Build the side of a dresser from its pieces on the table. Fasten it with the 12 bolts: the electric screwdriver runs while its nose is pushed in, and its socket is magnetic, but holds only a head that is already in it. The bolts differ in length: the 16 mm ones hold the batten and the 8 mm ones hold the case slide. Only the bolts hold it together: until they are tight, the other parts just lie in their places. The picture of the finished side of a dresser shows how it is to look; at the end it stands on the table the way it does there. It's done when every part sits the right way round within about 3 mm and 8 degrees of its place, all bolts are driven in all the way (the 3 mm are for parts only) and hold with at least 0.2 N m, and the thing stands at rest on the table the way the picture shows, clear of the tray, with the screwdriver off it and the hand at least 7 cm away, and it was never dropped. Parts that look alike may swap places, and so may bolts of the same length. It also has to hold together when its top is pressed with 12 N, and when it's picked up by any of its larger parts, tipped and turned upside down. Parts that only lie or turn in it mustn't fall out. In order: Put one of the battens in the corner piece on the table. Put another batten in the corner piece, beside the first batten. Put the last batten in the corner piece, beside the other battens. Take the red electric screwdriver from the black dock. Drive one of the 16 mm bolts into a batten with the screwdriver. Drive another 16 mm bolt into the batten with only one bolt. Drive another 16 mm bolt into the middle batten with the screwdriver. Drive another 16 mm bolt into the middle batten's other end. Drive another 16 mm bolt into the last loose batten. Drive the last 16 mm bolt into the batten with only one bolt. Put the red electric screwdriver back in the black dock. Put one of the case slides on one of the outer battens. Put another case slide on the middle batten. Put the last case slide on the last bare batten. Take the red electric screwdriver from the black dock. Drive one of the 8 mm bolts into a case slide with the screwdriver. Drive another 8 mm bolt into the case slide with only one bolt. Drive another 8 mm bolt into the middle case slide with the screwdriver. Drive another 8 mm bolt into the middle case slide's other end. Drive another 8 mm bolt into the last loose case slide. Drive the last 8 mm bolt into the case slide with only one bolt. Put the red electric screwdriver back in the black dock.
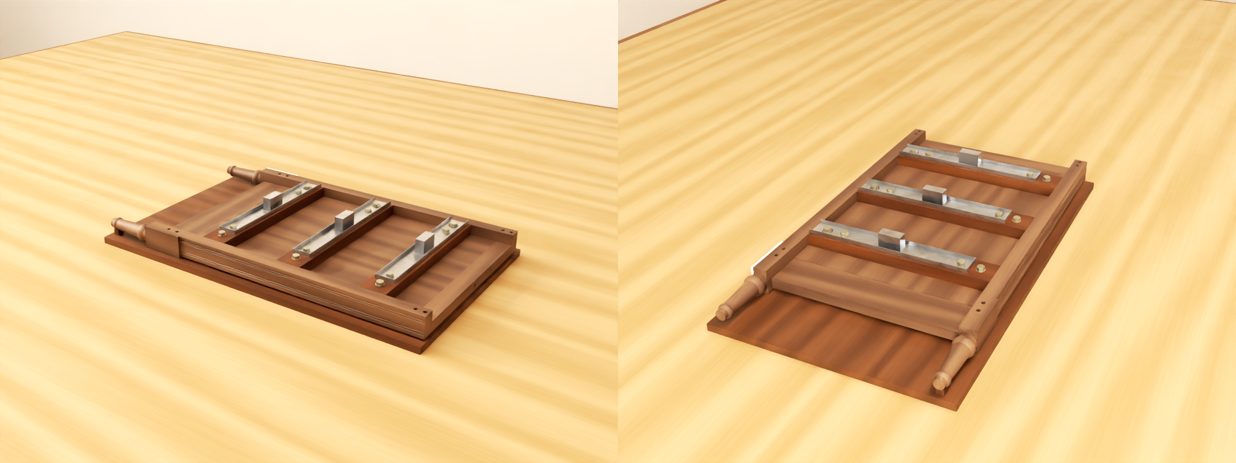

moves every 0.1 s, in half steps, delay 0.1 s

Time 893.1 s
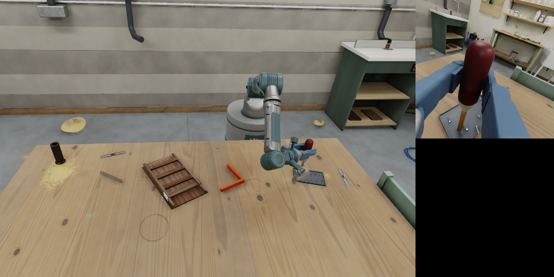C534 R624684494586516548549501413032e573627544

R494500485
hold
R501500503
R500498504
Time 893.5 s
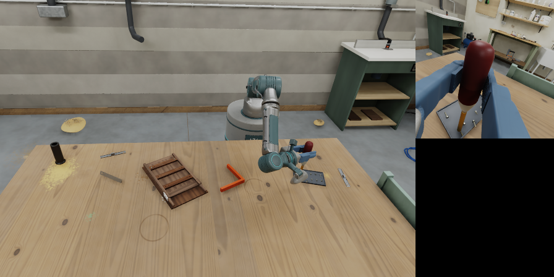C534 R623684491587515547547502412032e573628544

R500494504
R499492502497500501500
R499486502
R500482504
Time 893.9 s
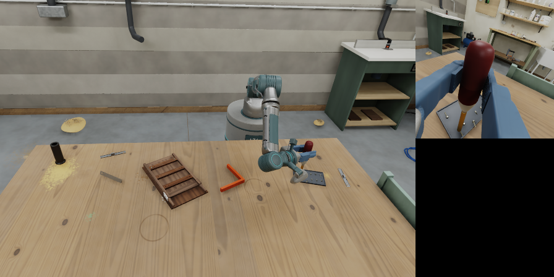C534 R623684491587516547547501412032e573627544

R503480506496498503500
R510480510495494509500
R524484520491484516500
R534490530487478523500
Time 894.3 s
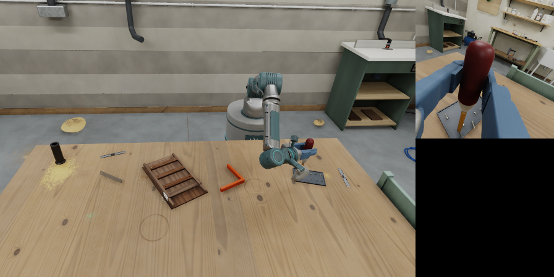C534 R624680492585521549550500413032e575623546

R540498543482472529500
R538504551477468535500
R534512558473464537500
R528518560471464535500
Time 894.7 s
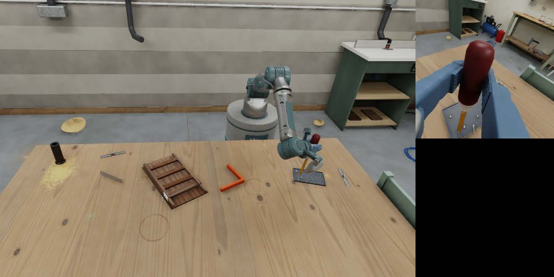C534 R631681500569541559564501423032e583617550

R521526562470464532500
R513532561469464531500
R503540562465464530500
R493544563464464528500
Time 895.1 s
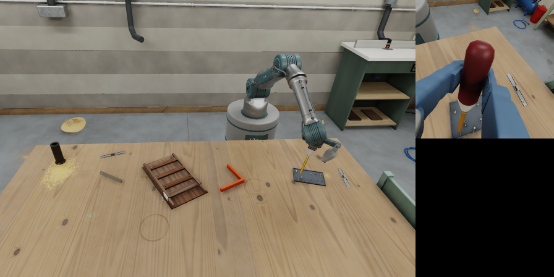C534 R636687513541568561581504442032e594605559

R483548561461464524500
R479552556461464520500
R474556546462466519500
R472556540464470517500
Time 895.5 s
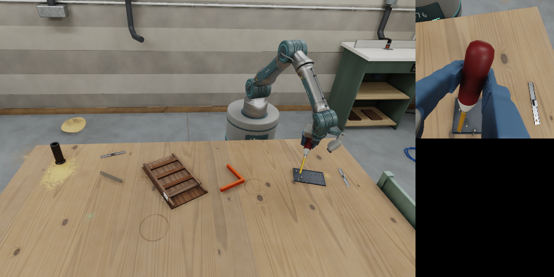C534 R633700526510589544594506467032e601591576

R471550531468474513500
R476540524473480508500
R484532515483486505500
R489522509490492503500
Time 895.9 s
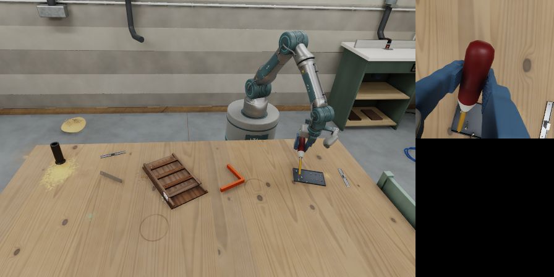C534 R628711532497597524598508482032e603586583

R494510505
R496500502498500500500
hold
hold
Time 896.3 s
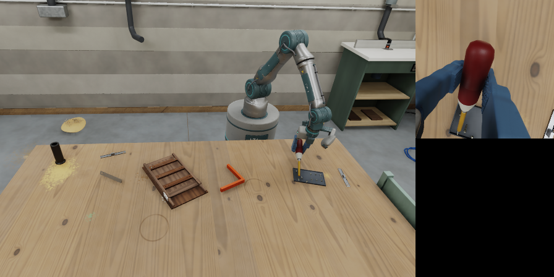C534 R627714533495598522598508484032e603586583

hold
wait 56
R496498502498498502500
R490500501500494506500
R488502501501492510500
